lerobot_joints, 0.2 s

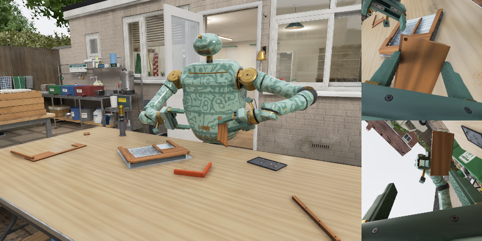R joints 50 25 -52 97 -71 48 -144, 485 61 961, 0 100 1, -50 1 -87, 86. L joints 41 74 -42 107 162 -73 73, 426 239 935, 0 -92 -38, -74 25 -62, 67. Torso joints 257. Base. Camera 1480 674 1182, -83 -53 -19, -54 84 -2
{"right_j1.pos": 50.0, "right_j2.pos": 25.1, "right_j3.pos": -51.5, "right_j4.pos": 96.7, "right_j5.pos": -71.1, "right_j6.pos": 47.8, "right_j7.pos": -143.9, "right_grip.pos": 78, "left_j1.pos": 40.6, "left_j2.pos": 74.5, "left_j3.pos": -41.7, "left_j4.pos": 107.1, "left_j5.pos": 162.2, "left_j6.pos": -73.3, "left_j7.pos": 72.8, "left_grip.pos": 61, "t1.pos": 256.6, "forward.pos": 0.0, "left.pos": 0.0, "turn_left.pos": 0.0}

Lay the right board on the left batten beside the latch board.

{"right_j1.pos": 50.0, "right_j2.pos": 25.1, "right_j3.pos": -51.5, "right_j4.pos": 96.8, "right_j5.pos": -71.1, "right_j6.pos": 47.8, "right_j7.pos": -143.8, "right_grip.pos": 78, "left_j1.pos": 38.6, "left_j2.pos": 64.8, "left_j3.pos": -38.2, "left_j4.pos": 106.9, "left_j5.pos": 161.9, "left_j6.pos": -69.6, "left_j7.pos": 65.4, "left_grip.pos": 57, "t1.pos": 256.4, "forward.pos": 0.0, "left.pos": 0.0, "turn_left.pos": 0.0}
